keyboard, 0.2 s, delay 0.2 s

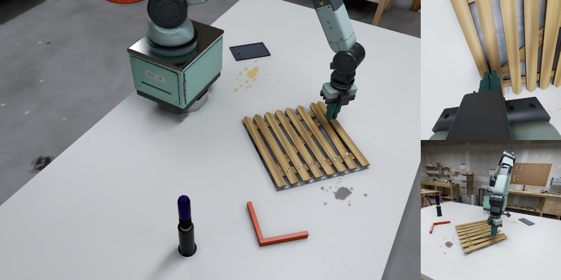R 398 900 981, 0 100 1, -98 0 -22, 5. Camera 958, 0 72 69, 100 0 0

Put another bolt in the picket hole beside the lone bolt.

> a16 r3 s29
